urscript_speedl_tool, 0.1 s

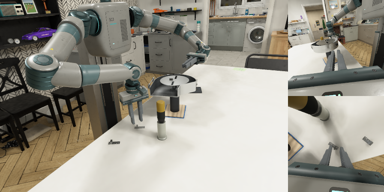R -75 506 827, 0 100 9, -90 4 -44, 32. L 238 362 1214, -68 15 -72, -73 0 68, 10. Base. Camera 563, -3 42 91, 100 8 0

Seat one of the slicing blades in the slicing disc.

speedl(in_tool([-0.008, 0.001, 0.000, -0.02, 0.06, 0.97]), a=5) # right
rq_move(192) # right
speedl(in_tool([0.000, 0.000, 0.000, 0.00, 0.00, 0.00]), a=5) # left
rq_move(235) # left
set_base([0.000, 0.000, 0.00])
